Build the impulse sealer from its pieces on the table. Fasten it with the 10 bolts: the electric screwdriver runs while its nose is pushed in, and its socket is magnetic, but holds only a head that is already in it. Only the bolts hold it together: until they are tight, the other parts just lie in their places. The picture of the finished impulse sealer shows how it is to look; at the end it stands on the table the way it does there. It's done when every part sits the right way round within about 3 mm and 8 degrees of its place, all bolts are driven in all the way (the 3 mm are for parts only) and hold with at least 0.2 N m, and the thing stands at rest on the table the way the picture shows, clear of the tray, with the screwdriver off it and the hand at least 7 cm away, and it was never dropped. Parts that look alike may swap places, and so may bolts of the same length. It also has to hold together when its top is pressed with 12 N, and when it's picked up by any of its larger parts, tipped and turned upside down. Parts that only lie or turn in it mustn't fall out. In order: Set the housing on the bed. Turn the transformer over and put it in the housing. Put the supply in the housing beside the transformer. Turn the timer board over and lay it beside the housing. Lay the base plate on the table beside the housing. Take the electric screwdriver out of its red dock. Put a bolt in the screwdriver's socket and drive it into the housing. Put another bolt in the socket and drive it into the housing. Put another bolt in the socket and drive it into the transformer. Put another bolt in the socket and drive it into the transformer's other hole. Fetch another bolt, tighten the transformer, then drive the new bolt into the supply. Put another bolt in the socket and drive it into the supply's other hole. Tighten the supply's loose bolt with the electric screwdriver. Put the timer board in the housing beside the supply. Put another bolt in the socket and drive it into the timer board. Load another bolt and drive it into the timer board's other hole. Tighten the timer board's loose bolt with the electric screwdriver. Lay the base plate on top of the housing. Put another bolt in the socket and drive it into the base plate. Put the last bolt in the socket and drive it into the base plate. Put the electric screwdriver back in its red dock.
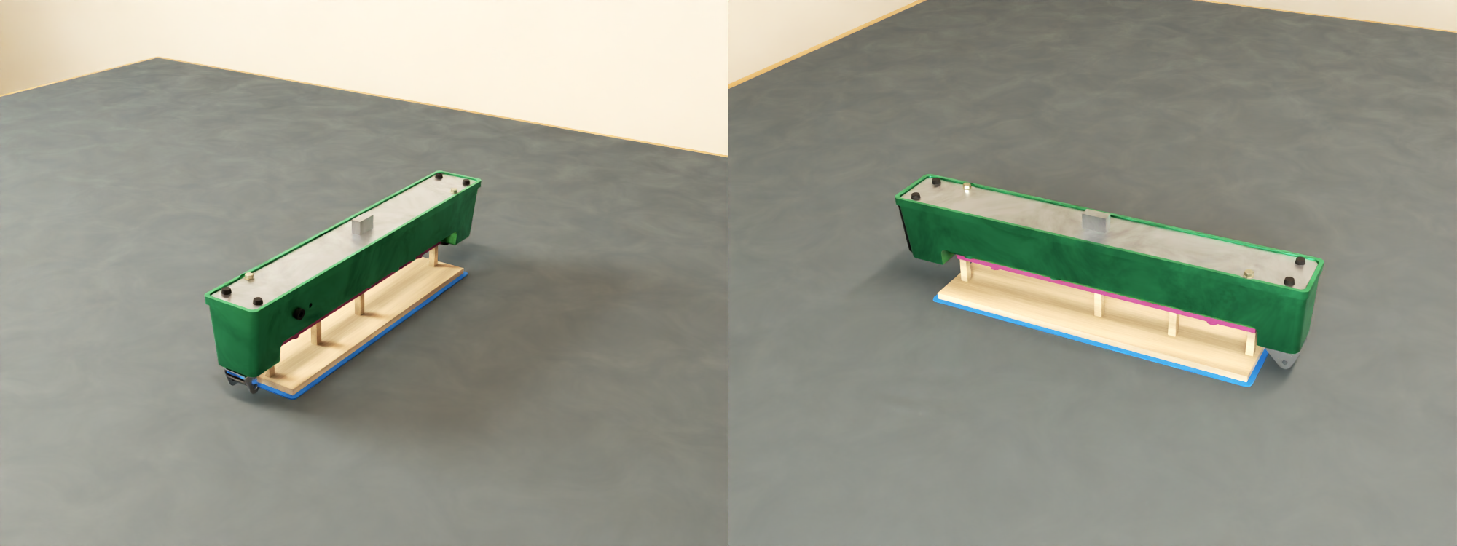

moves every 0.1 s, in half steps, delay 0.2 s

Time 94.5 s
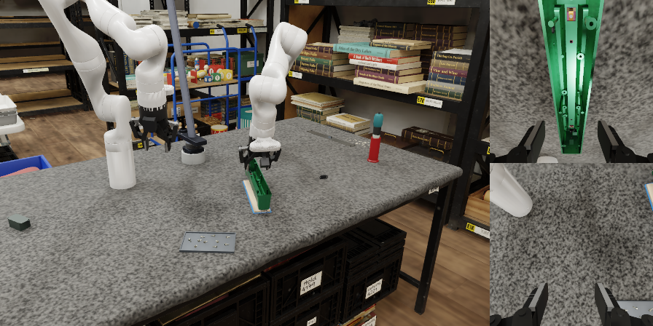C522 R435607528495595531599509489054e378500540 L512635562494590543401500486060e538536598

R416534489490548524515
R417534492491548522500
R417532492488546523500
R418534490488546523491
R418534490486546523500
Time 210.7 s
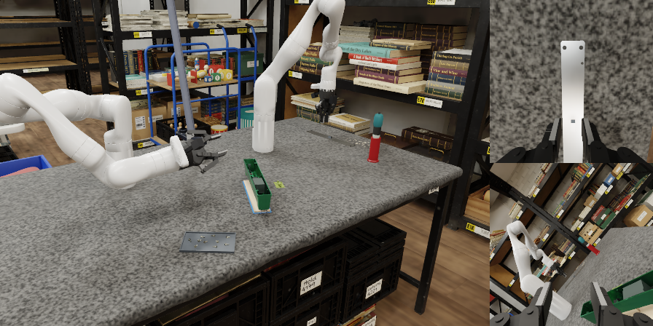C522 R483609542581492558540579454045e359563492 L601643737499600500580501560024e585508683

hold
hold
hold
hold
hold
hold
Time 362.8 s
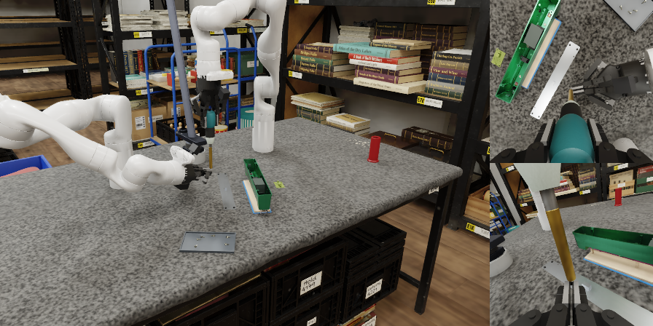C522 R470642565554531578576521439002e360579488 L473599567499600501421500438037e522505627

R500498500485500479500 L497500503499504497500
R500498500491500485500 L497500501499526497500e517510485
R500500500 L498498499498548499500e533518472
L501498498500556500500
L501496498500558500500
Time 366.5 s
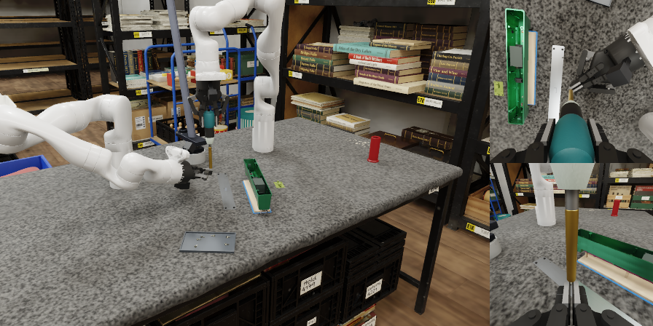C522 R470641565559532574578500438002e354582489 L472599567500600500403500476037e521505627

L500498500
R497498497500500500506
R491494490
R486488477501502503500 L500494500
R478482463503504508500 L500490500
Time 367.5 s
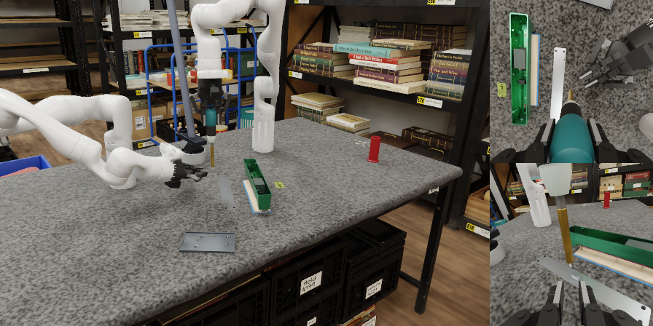C522 R466638556561536571571516431017e350570493 L475597565500600500403500477037e522505627

R507506462526538558500 L589500452500506500500
R505508461525538555500 L586502453500506500500
R507508462526540554500 L584502452498506499500
R507508462525540551500 L576502456498506499500
R505506465522540546500e563428532 L559510466500504500500
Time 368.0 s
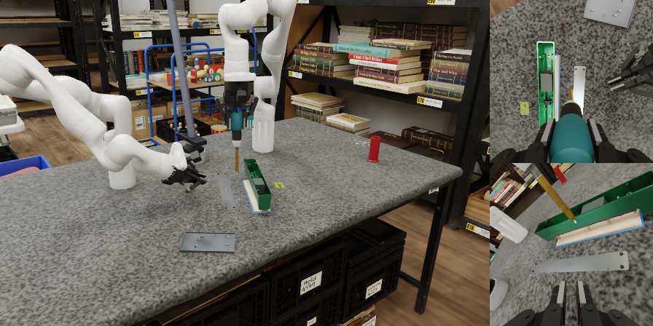C522 R467640546559552562525561425011e362545498 L497597554500600501402500482037e532508623

R504506465519542542503 L541518478500502500500
R504506465519542542500 L522528489
R505504467518542540500 L505534498
R504504469517542537495 L497534501
R504506469515542536500 L499526502
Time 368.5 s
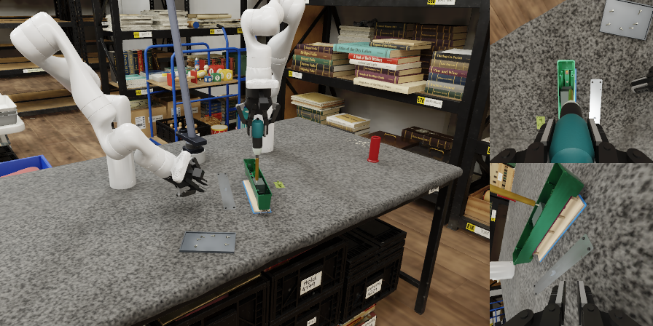C522 R469642536556565552469574441014e378527506 L511601546500600500401500485037e538512619

R504506469516542535500 L500516500
R505504472515542532500
R503504471514542529500
R505504472514542529500 L500496500
R504506469514546529500e562472538
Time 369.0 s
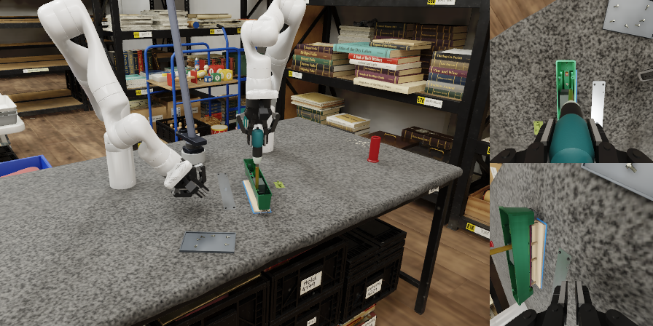C522 R470643528552575542428564474009e391517515 L511608546500600500401500485037e538513618

R504506469514548529500e578472547
R505504467514550529500e585474552
R505504465514552529500e586480554
R505504465512554529500e585484556
R503506467511556526500e581490555
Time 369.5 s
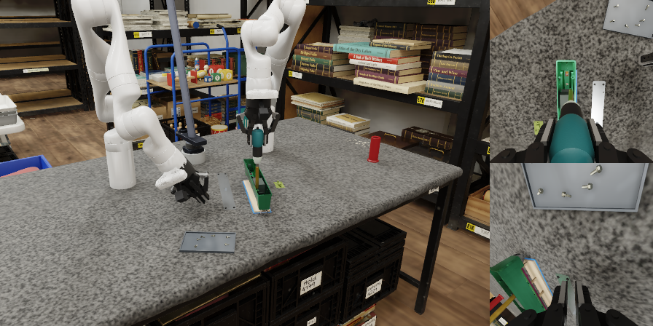C522 R471644520546583532411543517009e408510525 L511608546500600500401500485037e538513618

R504506469510554523500e578496551
R504506469508554523500e575502548
R504506469509554521500e575508548
R504508469508554518500e576514546
R502508468506554517500e574518545
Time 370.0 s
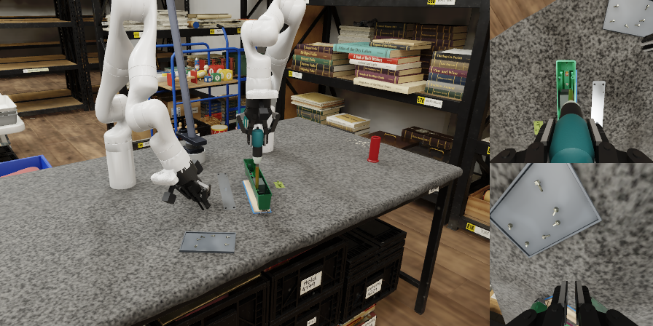C522 R472645511539590519425519564009e429508538 L511608546500600500401500485037e538513618

R504506469506552517500e572522546
R504504469505552515500e573528545
R504506474505550515500e574534545
R503508471505550515500e577544544
R503516471505550513500e581556539
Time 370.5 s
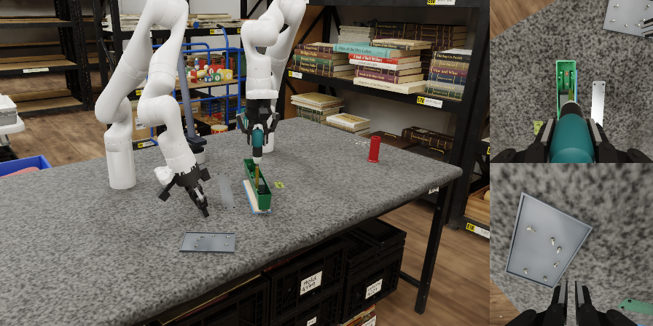C522 R473646503532594508463505593009e449514550 L511608546500600500401500485037e538513618

R503526477504544512500e573560528
R503534488501524507500
R502532496
R497520497
L500498500500502500500
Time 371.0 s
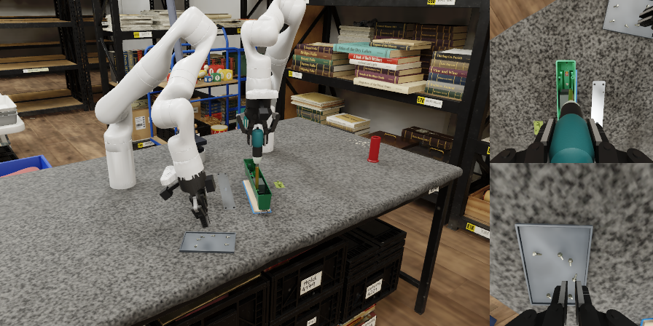C522 R474651497523597501501499600009e466526558 L511608546500600500401500485037e538513618

hold
R499500502
hold
hold
hold
hold
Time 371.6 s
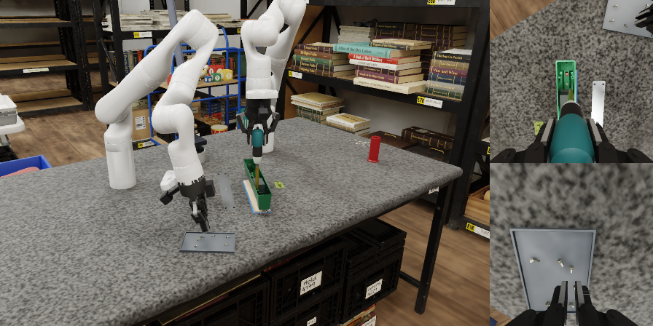C522 R474654497523597500501499600009e467528557 L511608546500600500401500486037e538513618

hold
hold
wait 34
R500506500 L499500502
R500512500 L501502503
R500518500498500499500e511514500 L501506503
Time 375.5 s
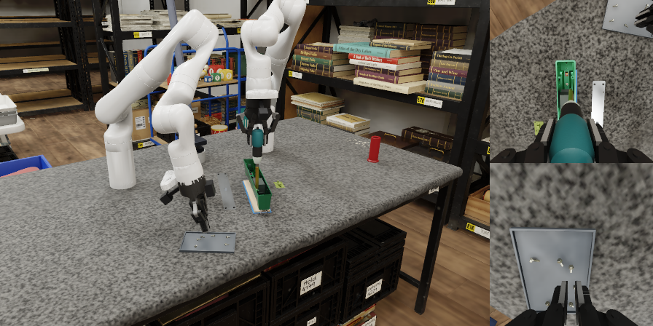C522 R474654497523597500501499600009e467527557 L511608546500600500401500486037e538513618

R501520498 L502508501
R502520501 L501508503
R500516500 L501508503
R500510500 L499504502
R500506500
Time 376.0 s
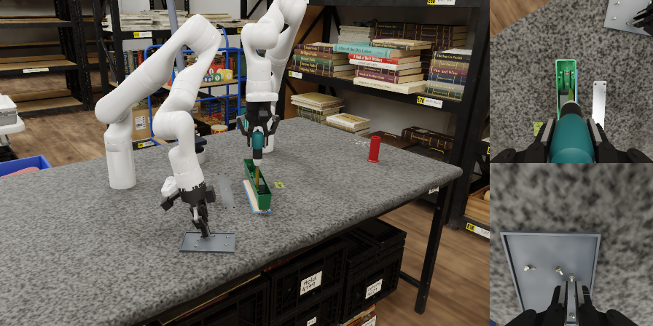C522 R474659497523597500501500600009e469531556 L511610547500600500401500486037e538513618

hold
R500504500499500502495
hold
hold
R500504500500500500494
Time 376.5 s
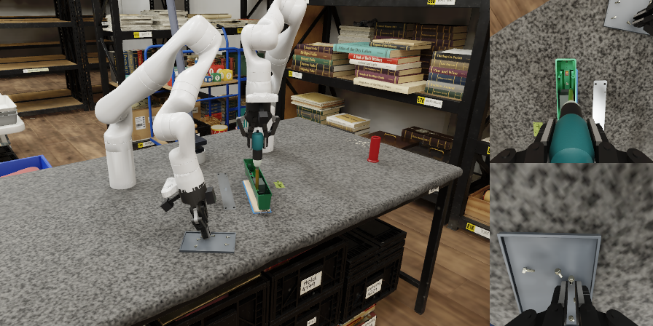C522 R474659497523597499501500600009e469531556 L511611547500600500401500486037e538513618

hold
R500504500
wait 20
L500500500
L500502500
L498504499
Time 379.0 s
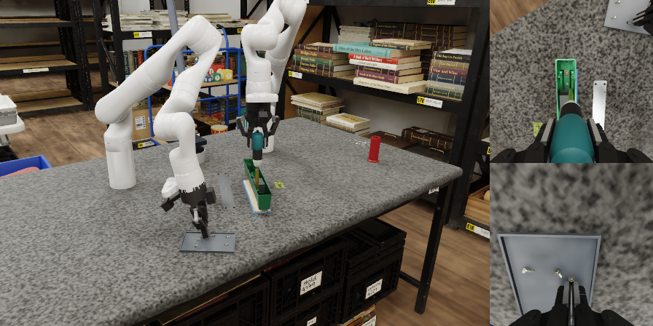C522 R474659497523597500501500600002e469531556 L511611547500600500401500486037e538513618

L500504500
L502502501
hold
L501502503
L498502504
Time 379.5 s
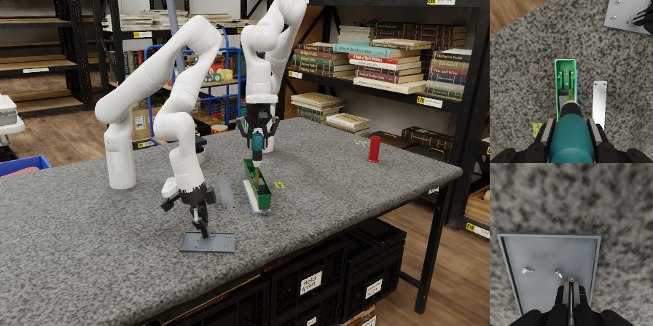C522 R474659497523597500501500600002e469531556 L511611547500600500401500486037e538513618

L497502503
L496502500
L496502498
L499500497
L500500496
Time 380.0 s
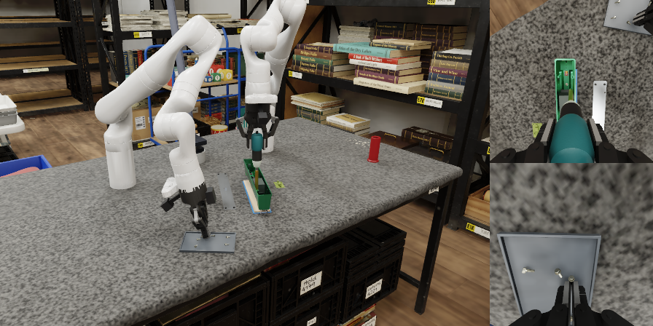C522 R474659497523597500501500600002e469531556 L511611547500600500401500486037e538513619

L502500496
L503500497
L504500500
L504500502
L501500503
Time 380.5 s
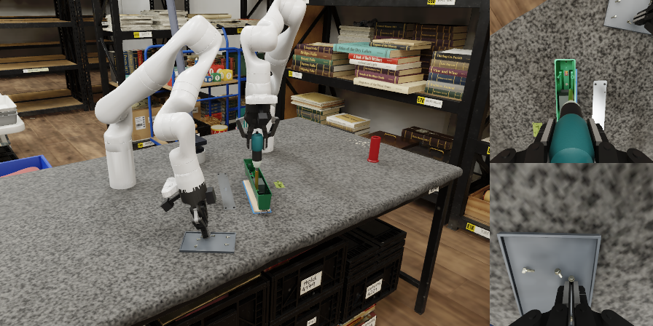C522 R474659497523597500501500600002e469531556 L511611546500600501401500486037e538514617

hold
L498502499
hold
hold
hold
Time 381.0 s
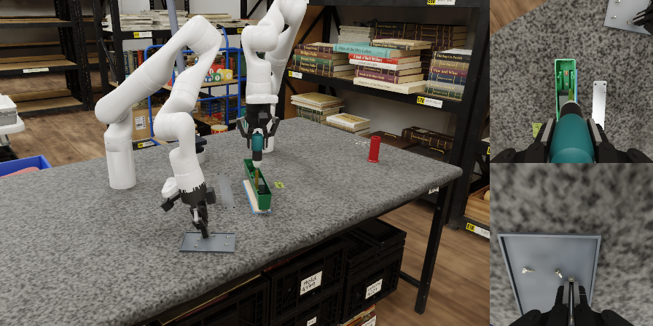C522 R474659497523597500501500600002e469531556 L511611547500600500401500486037e538513618

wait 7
R500502500
R500490500 L500504500
R499476502498498499500 L500508500
R501462507498486495500 L502512501
R500464515498474495500 L502514501
R498476521499462493500e453458483
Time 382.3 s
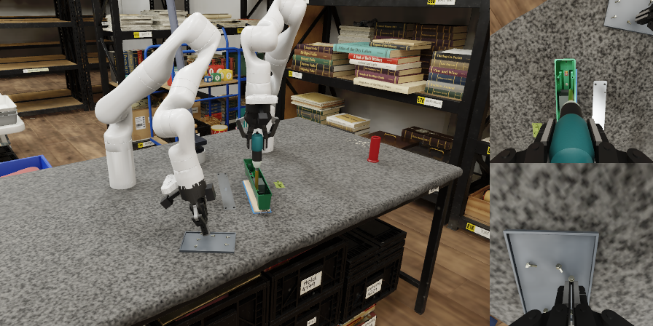C522 R474656497523597499499501600002e468529557 L511612547500600500401500486037e538513618

R497490529499454491500e435452463 L500510500
R494494530498448488500e426454453 L500510500
R495492533497444486500e423458451
R495492533497444486500e423464451
R495494533495442485500e420470448
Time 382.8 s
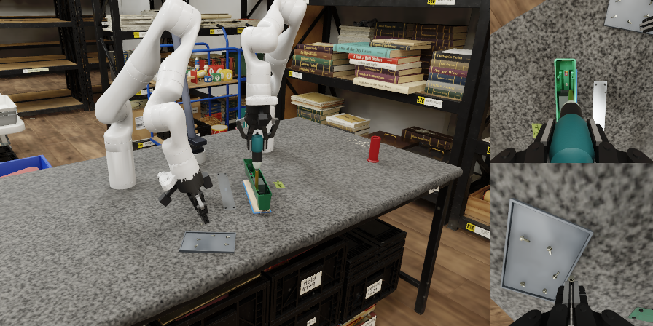C522 R473651504530595508460505592002e455518551 L511612547500600500401500486037e538513618

R495494535493440484500e420478448
R494492536493438480500e418482447
R495492539494438478500e416490446 L500510500
R495492539492438477500e412496445
R495494539491438475500e409502442
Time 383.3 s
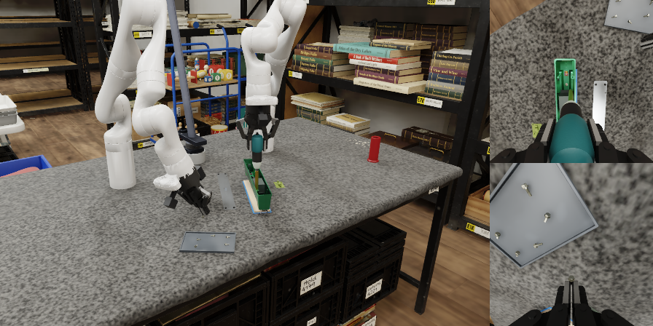C522 R472650513536591521420519556002e434511538 L511612547500600500401500486037e538513618

R495492539491438470500e406510440
R494494541491438468500e405520437
R494492541489438468500e401528436 L500510500
R494494541488440465500e401538436
R495492539487442462500e398548437
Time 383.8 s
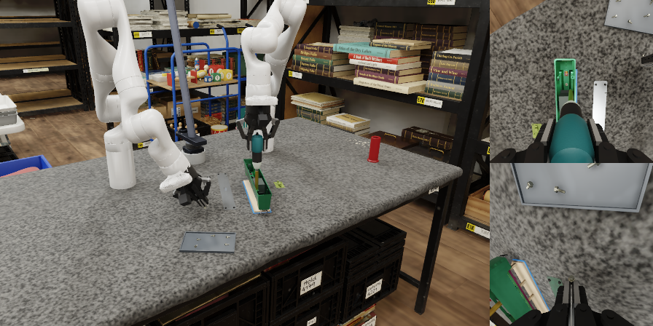C522 R470648523542584535410544502002e410512523 L511613547500600500401500486037e538513618

R495492539488442461500e403556441 L502510501
R497492540486444460500
R497494540486448460500
R495492539485450457500e438556462
R495492539486450455500 L500510500
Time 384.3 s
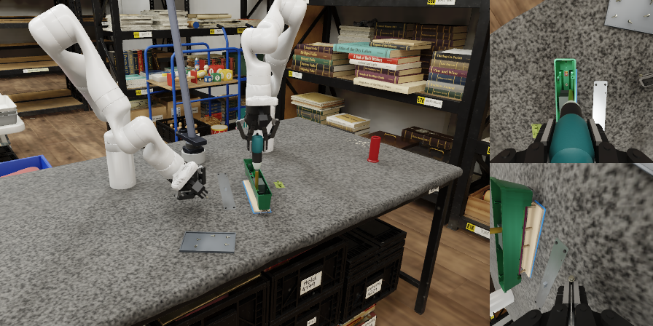C522 R469646534546574549443567452002e386524508 L511613547500600500401500486037e538513618

R494492541484450455500
R494492541483450452500
R494492541484454450500
R495494539484456450500
R497492540482458448500
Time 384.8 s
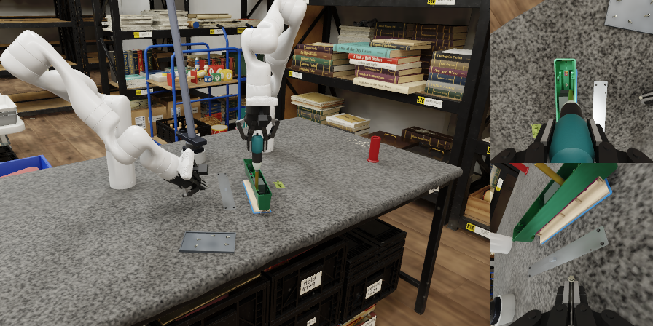C522 R467644544550562561502569428002e371539499 L511613547500600500401500486037e538514618

R497492540482458448500
R494492541483460446500
R492494540483460446500
R501494541485466453500
R511496543488476467500
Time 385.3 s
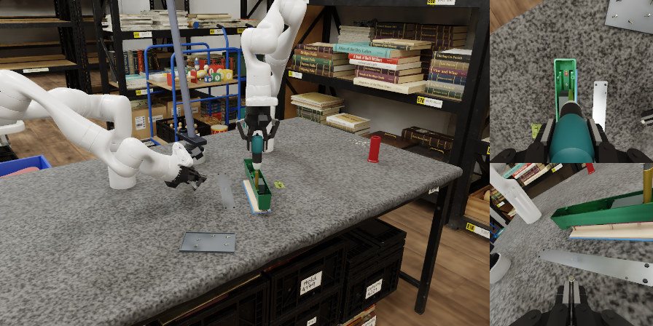C522 R466642555551548571559541430002e359561492 L511613547500600500401500485037e538514618

R518496542495486481500
R521498532499494493500
R517500518
R507500509
hold
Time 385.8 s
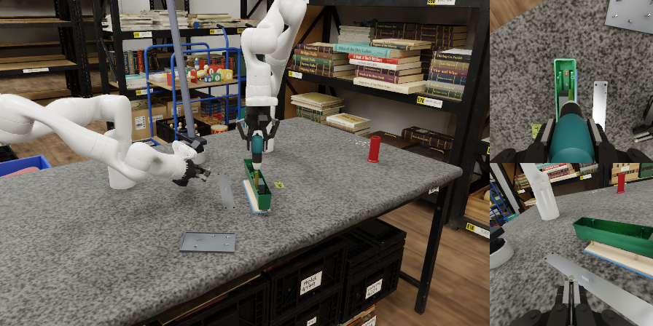C522 R470641564549542576576521439002e360575489 L511613547500600500401500486037e538514618

hold
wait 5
R500500500498500499500
hold
hold
hold
